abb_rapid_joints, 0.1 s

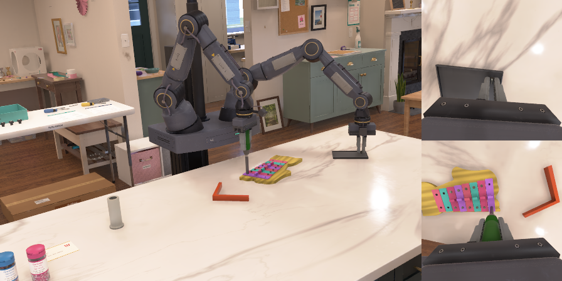R joints -35 41 -13 114 -17 36 18, 384 -54 897, -1 0 -100, 35 -94 0, 29. L joints 35 55 0 68 -22 47 -66, 504 497 779, 0 -1 -100, 70 72 -1, 9. Torso joints 540. Base. Camera 1759 -1112 1434, -80 52 -28, 56 83 -7
T_ROB_R: MoveAbsJ [-34.7,40.9,-12.7,113.8,-16.8,35.6,18.2], vmax, fine, tool0;
T_ROB_R: g_MoveTo 29.1;
T_ROB_L: MoveAbsJ [35.1,55.4,0.2,68.1,-22.2,47.2,-65.6], vmax, fine, tool0;
T_ROB_L: g_MoveTo 9.3;
Set_torso [539.7];
Set_base [0.0,0.0,0.0];

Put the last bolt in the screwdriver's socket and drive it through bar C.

T_ROB_R: MoveAbsJ [-34.3,41.1,-12.7,114.1,-16.8,34.8,18.0], vmax, fine, tool0;
T_ROB_R: g_MoveTo 0.0;
T_ROB_L: MoveAbsJ [34.4,55.5,0.0,68.1,-22.3,47.1,-64.9], vmax, fine, tool0;
T_ROB_L: g_MoveTo 20.8;
Set_base [0.0,-0.1,0.0];
